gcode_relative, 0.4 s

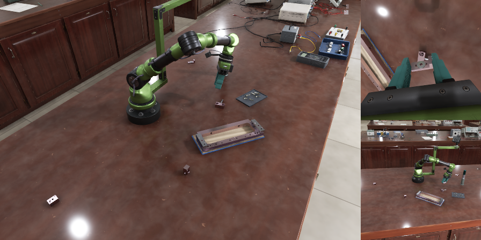R 273 272 877, -8 -32 -94, -48 84 -25, 45. Camera 727 -774 1572, -42 65 -63, 85 53 -2

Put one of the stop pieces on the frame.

G91 G1 X29.8 Y-82.3 Z4.3 A-7.0 B11.7 C3.7 S35.2
